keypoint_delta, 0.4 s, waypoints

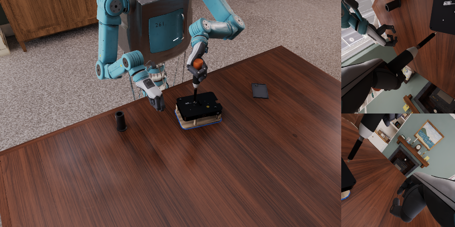R -48 772 771, 15 97 -21, 55 -26 -80, 5, tips 18 32 107, 18 61 108, 6 43 74. L 142 630 803, 55 27 -79, 83 -24 50, 0, tips 36 -65 102, 19 -34 73, 5 -34 72. Base. Camera 1698, 0 72 70, 100 0 0

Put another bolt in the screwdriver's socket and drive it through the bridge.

R501500500501499497497501504t500500500i501500500m500500500 L501499500499501501499501501t498494496i502488482m501491480 B499446500
